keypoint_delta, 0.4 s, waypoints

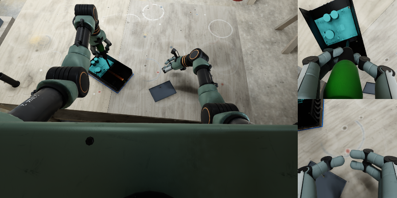R 97 737 494, -57 76 32, 60 11 80, 9, tips 0 -14 129, 12 12 130, -12 12 131. L -252 652 527, -2 100 1, 84 1 55, 20, tips 0 19 145, 12 -16 146, -12 -19 146. Base. Camera 830, 0 93 36, 100 0 0

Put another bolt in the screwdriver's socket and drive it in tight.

R500500500498499496503500503t500500500i500500500m500500500 L500501500487501491512501508t500469483i500522490m500527487 B500500500
